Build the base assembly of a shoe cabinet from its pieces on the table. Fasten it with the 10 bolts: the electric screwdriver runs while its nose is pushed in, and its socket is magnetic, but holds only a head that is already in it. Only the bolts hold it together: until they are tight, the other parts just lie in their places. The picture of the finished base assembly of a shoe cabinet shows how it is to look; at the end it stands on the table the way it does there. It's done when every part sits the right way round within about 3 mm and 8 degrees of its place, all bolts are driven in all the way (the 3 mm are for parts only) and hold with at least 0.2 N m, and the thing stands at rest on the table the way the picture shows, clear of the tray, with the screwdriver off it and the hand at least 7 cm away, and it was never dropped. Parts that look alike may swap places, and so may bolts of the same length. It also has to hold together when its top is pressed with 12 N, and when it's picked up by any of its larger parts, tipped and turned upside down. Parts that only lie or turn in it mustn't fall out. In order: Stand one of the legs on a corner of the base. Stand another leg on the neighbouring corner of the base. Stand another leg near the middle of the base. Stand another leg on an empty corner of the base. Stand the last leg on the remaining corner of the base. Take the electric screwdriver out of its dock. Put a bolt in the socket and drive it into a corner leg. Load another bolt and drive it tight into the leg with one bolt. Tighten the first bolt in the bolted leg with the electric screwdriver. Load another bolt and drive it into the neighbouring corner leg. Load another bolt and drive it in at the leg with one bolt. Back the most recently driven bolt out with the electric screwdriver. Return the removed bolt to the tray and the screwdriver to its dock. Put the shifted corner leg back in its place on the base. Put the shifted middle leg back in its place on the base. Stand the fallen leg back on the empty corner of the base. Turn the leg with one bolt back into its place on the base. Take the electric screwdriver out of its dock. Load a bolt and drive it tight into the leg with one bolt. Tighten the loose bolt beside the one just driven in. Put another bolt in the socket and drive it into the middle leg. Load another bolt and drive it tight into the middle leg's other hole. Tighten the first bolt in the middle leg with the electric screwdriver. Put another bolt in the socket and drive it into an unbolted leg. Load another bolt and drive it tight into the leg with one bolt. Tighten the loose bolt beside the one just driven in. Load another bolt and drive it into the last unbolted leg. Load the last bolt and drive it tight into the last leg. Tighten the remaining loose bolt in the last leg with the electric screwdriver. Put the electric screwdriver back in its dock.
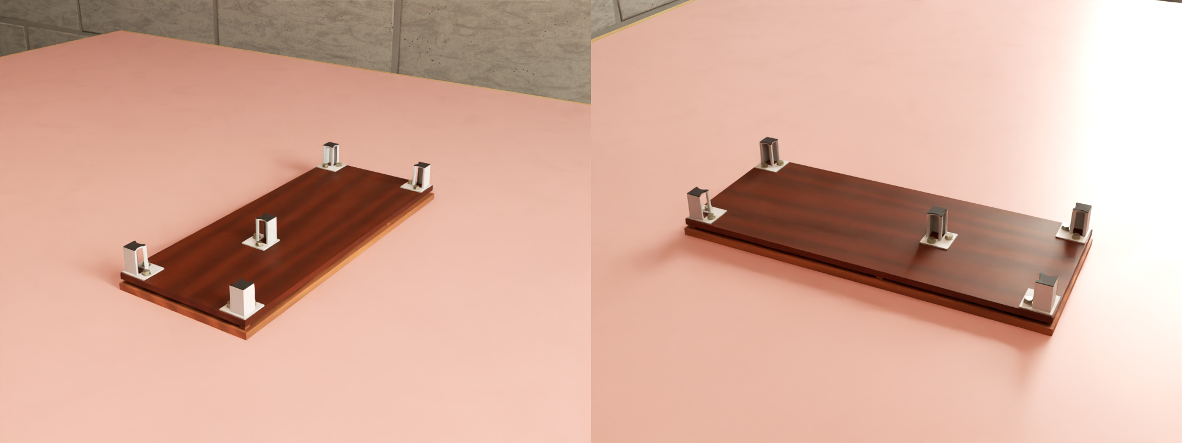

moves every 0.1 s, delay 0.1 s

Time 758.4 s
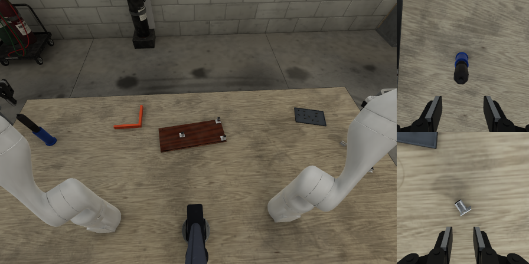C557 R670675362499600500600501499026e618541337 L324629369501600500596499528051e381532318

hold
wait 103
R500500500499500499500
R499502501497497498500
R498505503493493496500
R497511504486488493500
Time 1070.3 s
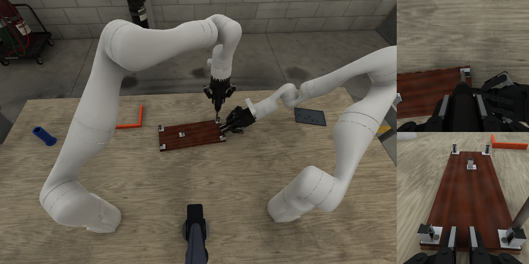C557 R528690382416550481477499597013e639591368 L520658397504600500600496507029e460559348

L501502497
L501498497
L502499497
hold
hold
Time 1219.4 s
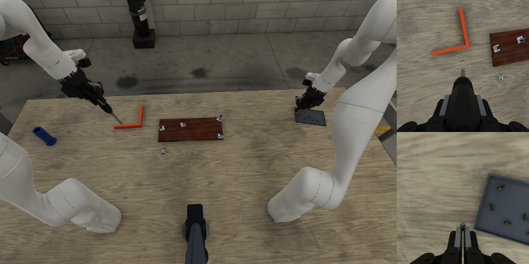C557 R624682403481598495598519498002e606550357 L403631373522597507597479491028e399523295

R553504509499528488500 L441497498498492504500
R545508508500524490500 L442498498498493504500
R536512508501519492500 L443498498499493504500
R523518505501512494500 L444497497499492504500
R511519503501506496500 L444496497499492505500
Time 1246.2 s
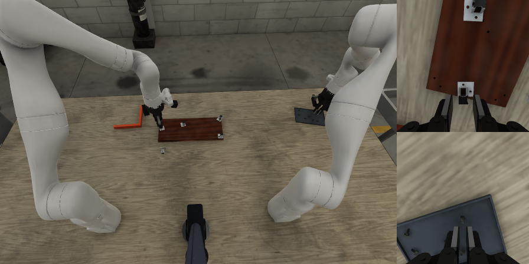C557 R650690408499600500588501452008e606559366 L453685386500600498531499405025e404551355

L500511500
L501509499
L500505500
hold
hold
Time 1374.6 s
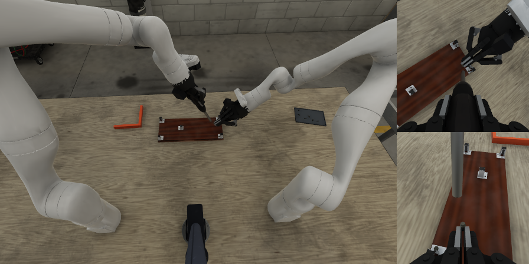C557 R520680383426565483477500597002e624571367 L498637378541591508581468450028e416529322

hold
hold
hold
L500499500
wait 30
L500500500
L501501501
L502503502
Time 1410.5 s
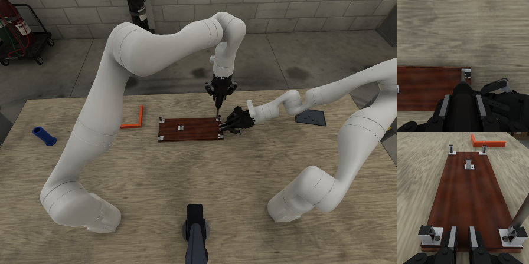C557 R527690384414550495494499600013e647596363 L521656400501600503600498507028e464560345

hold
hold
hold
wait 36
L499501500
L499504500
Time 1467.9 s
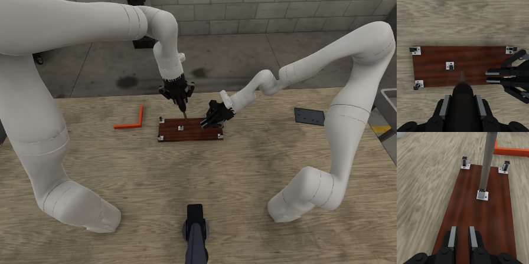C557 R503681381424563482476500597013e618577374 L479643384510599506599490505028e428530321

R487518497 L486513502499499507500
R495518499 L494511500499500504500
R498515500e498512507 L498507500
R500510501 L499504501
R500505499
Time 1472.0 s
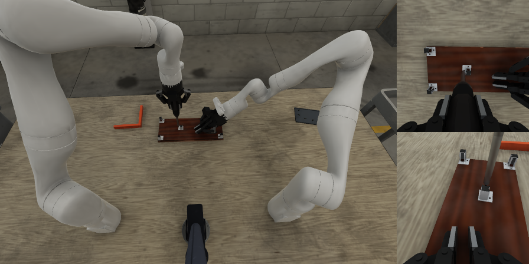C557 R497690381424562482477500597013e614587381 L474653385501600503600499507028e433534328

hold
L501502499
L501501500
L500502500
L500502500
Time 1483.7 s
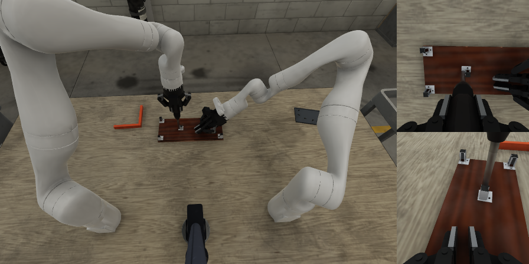C557 R497690381424562482477500597013e614587381 L475656385501600503600499507028e434535329

hold
hold
hold
hold
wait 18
L500498500
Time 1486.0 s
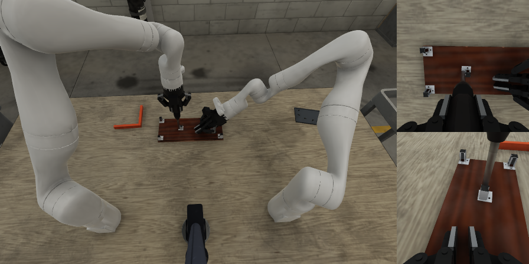C557 R497690381424562482477500597013e614587381 L475656385501600503600499507028e434535329

L500497500
L499495500
L498492500
L497489500
R500502500 L498488500
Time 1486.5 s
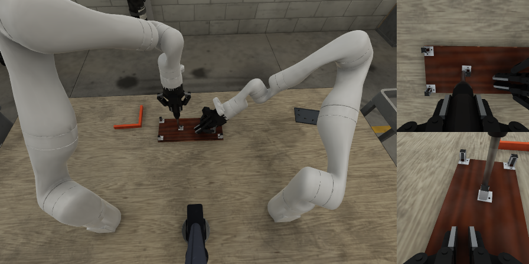C557 R497690381424562482477500597013e614587381 L474655385501600503600499507028e434534328

R501499500 L499487500
R502495500 L499488500
R506488501 L499491500
R510483503 L500493501
R518482505500500499500 L500496501
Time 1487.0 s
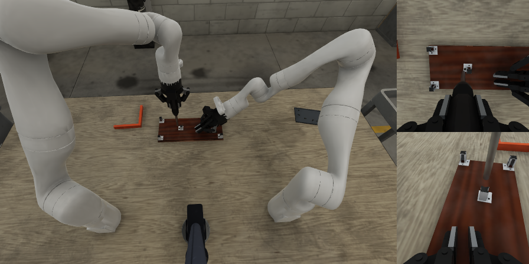C557 R498687381424562482477500597013e615584379 L473649385501600503600499507028e432533326

R526484506500500497496
R535488506500501495500
R541493506500501493500
R548498507499502491500
R552500508499502490500
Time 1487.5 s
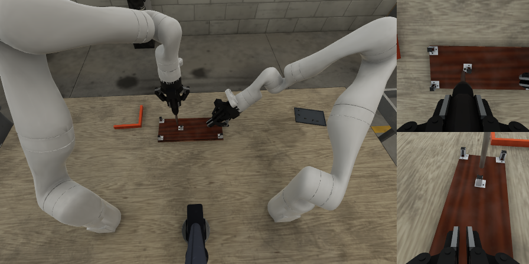C557 R514680383428567484479501598008e619570369 L473648385501600503600499507028e432532326

R555501509500503489500e497471477
R555501509500503488500
R555500509500503488500
R556500509499502489500
R555500509500502489500
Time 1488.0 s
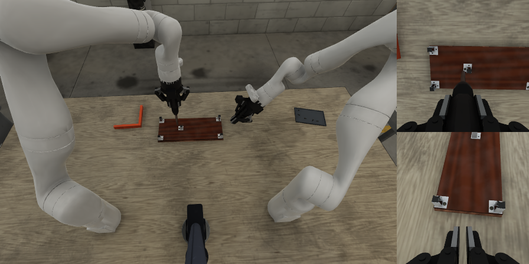C557 R545680388443581487485505599008e619554355 L473648385501600503600499507028e432532326

R554500508500503488500
R553500507500503488500
R554500507500503489500
R554500507501503489500
R555500509501504488500
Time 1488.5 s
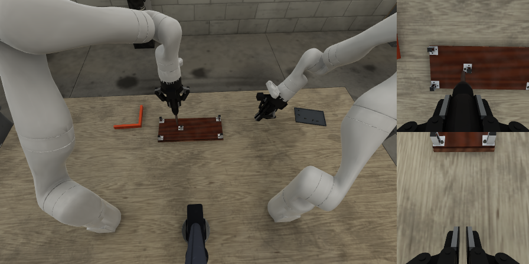C557 R574680392459591490492507599008e618548347 L473648385501600503600499507028e432532326

R555501509501504488500
R555500509501503489500
R555500509501503489500
R554501509501504489500e496498500
R553502508502504489500
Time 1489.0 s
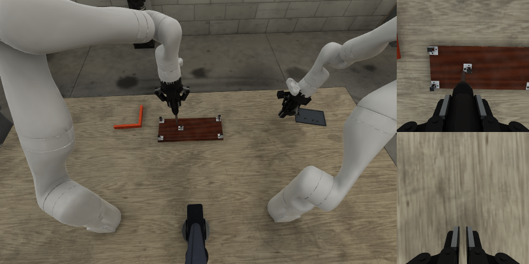C557 R600680396476597494500506600008e618546345 L473648385501600503600499507028e432532326

R553501508502504489500
R553501509502504489500
R548503509502503490500
R539509507501502492500
R529513505501502493500
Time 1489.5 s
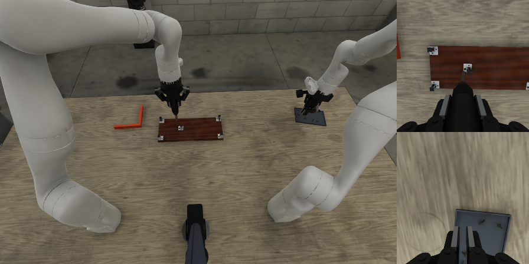C557 R630681400495600499508502600008e619548346 L473648385501600503600499507028e432532326

R517517503
R508517502
R503515501500500499500
R501509501
R499505500
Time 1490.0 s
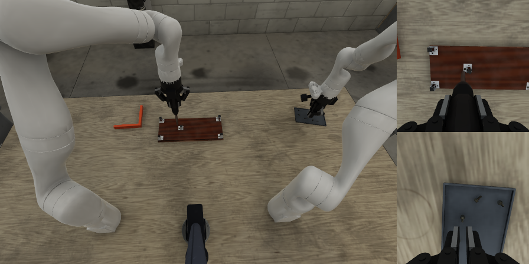C557 R638688401500600499510501600008e621551350 L473648385501600503600499507028e432532326

hold
hold
hold
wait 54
R500501500500501500500
R500504500500502500500
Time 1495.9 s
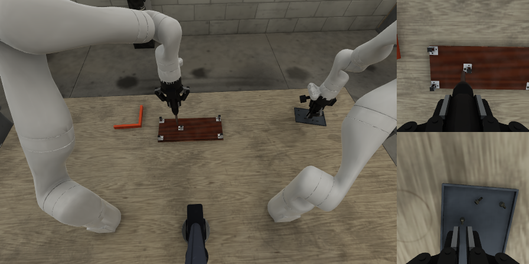C557 R637690401501600499510501600008e621552351 L473648385501600503600499507028e432532326

R500508499500502500500
R501510499500502500500
R501509499
R500507499500501500500
R500504499
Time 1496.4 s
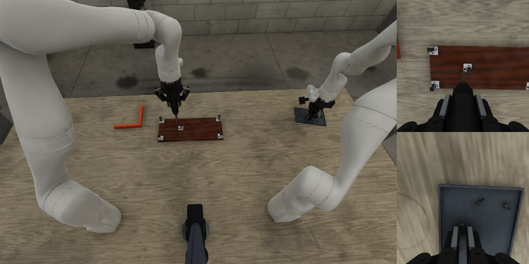C557 R638693401500600499513501599008e622554352 L473648385501600503600499507028e432532326

R500503500
R500503500500500500495
hold
hold
hold
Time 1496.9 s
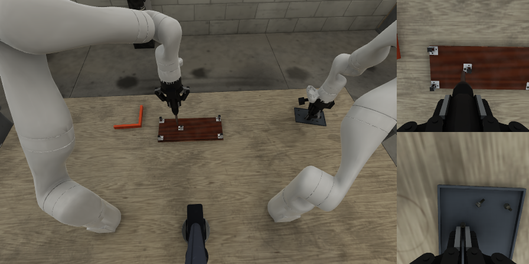C557 R638694401501600499513501599002e622554353 L473648385501600503600499507028e432532326

hold
hold
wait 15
R500500499 L503497499501502499500
R500497499 L506495498501505497500
R499491499 L512490496502509494500
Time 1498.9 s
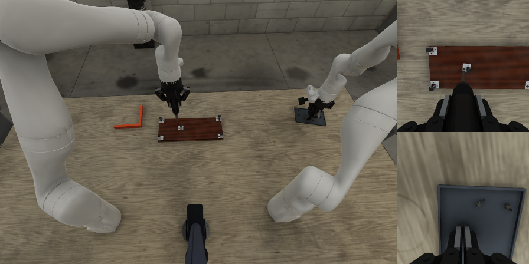C557 R638694401500600499513501599002e622554353 L474648384502600504600498504028e432532325

R498485500 L517486495503512490500
R491483498500499502500 L523480492505516488500
R481485496499498505500 L524479491506519487500e475491486
R469487495498497507500 L526478490507520486500
R457491494498496509500 L525479492508519486500
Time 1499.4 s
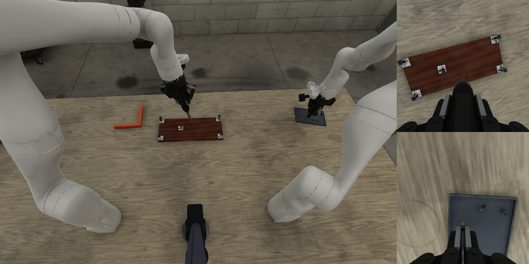C557 R632686400496600499511502599002e620550348 L485639381522597508595480476028e423528319

R450493493498495511500 L524484494508516488500
R447494492498495512500 L522491495507513490500
R446495491498496513500 L519500496504509493500
R444496491498495513500e502501500 L514505498503506496500
R443497491498495514500 L509508500501503498500
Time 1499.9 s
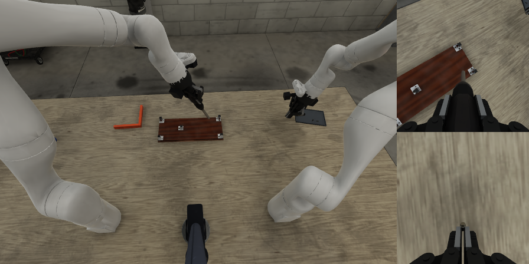C557 R605683396477597494502507600002e620548346 L496635378541590512582469451028e417527316

R442496492498495514500 L505508501
R444495492499495513500 L502505501
R443494491500495513500 L501502501
R444495490500496514500
R446496490500496514500 L500499500
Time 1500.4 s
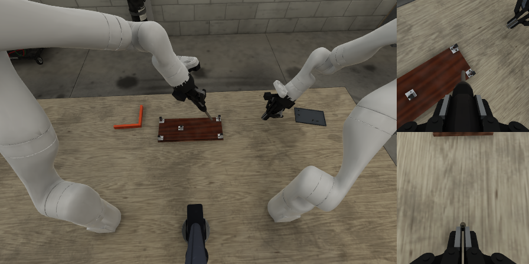C557 R574680391456589489490507599002e621550348 L498638378543590512580468450028e417528319

R446496491500496514500e507513511
R445495492500496513500
R445495492500496513500
R445495491500496513500
R447497492501497513500
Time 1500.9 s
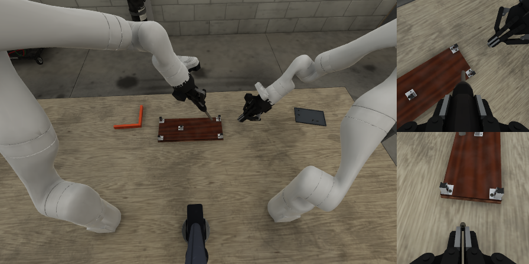C557 R545678387437576484481504598002e624557354 L498638378543590511580468450028e417528319

R451499493501498511500
R459502494501498509500
R467505496501499506500
R478507497500500503500
R488507497
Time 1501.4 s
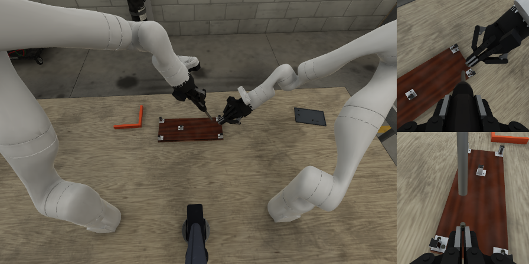C557 R522678384426565483477500597002e626569364 L498638378543590511580468450028e417528319

R495504498
hold
hold
hold
hold
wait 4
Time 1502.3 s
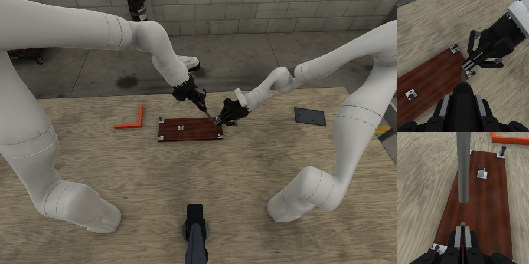C557 R520679383426565483477500597002e625571366 L498638378543590511580468450028e417528319

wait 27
L500500500
L500501500
L501503500
L503504500
L504506500
L505509501
L505510501
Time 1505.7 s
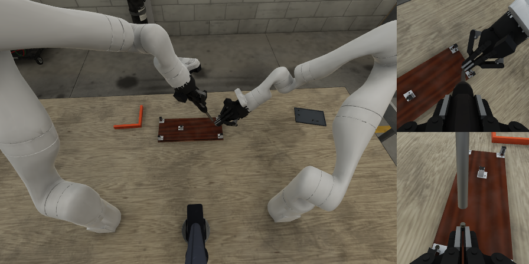C557 R520679383426565483477500597002e625571366 L500640378543590511580468450028e419529321

L504507501
L503505501
L502504500
L502503499
L502501500
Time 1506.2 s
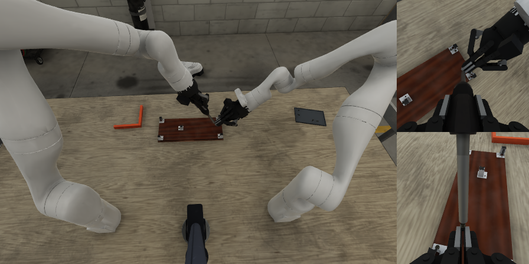C557 R520679383426565483477500597002e625571366 L501644379542590511580468450028e420530323

L501501500
L501501500
L500501500502504500500
L500500499506513501500
L499500499509521502500
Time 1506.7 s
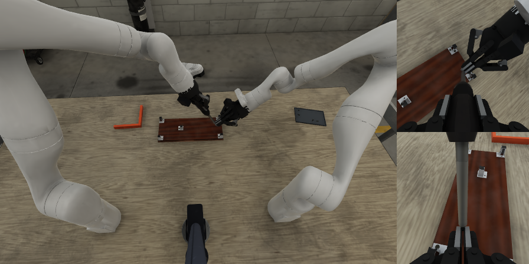C557 R521680383426565483477500597002e625571366 L502645379543590512578470445028e420530324

L499500500511524502500
L499500501510525502500
L500500501510525502500
L500500501510522502500
L501500500508517502500
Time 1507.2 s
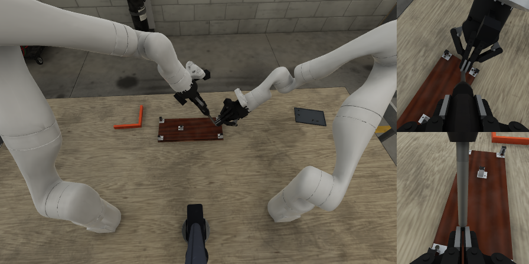C557 R520680383426565483477500597002e625571366 L502645379544589510550485415028e415532328

L501499500
L500500499496492499500
L500499499491480498500
L500499500489476497500
L500499500489476498500
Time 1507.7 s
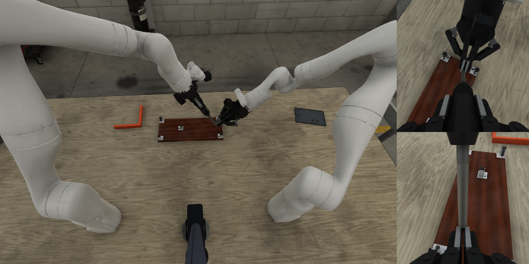C557 R520679383426565483477500597002e625571366 L502645379544589510549485414028e416532328

L500500500489475498500
L500500499490475498500
L499500500490476497500
L499499500489476498500
L500499501489476498500
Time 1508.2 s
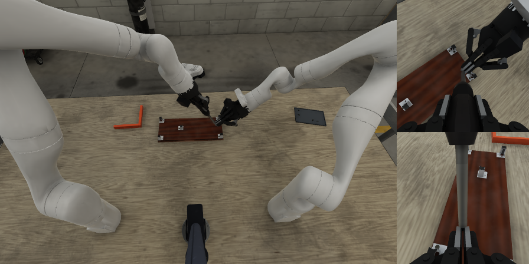C557 R520680383426565483477500597002e625571366 L502645379543589512580468449028e420530324

L500499500490476498500
L500500500490476498500
L500500500491479498500
L500500500495489499500
L500500501
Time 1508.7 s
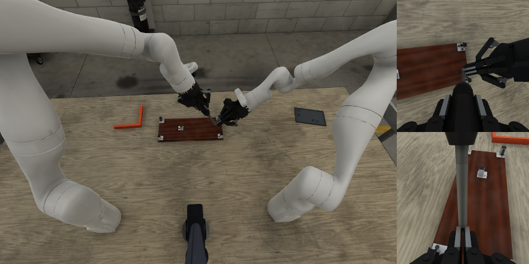C557 R520680383426565483477500597002e625571366 L502645379541590513591459497028e425529321

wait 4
L500500500
hold
hold
L500500500500499500500
hold
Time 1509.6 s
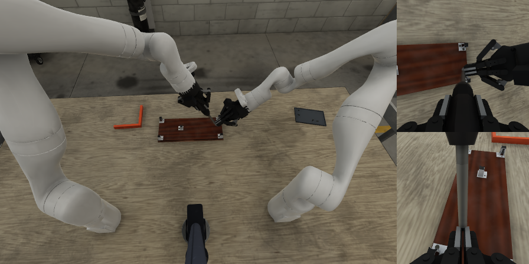C557 R520680383426565483477500597002e625571366 L502645379541590512591459497028e425529321

hold
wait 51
R500500500500500501514
R500500500500500501507
hold
hold
